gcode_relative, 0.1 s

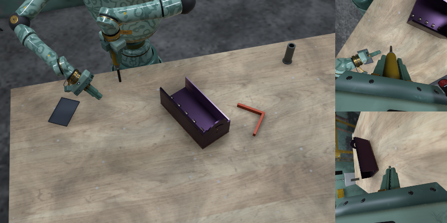R 480 -93 123, 27 73 -63, 30 -68 -67, 2. L 465 13 359, 0 0 -100, 68 73 0, 30. Base. Camera 1626 325 1621, -58 -6 -81, -6 100 -3

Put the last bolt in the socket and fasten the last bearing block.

T1 G91 G1 X-2.2 Y9.1 Z4.2 A0.3 B-6.3 C3.5 S0.4
T2 G91 G1 X-0.8 Y-4.8 Z-6.0 A0.0 B0.0 C0.0 S0.0
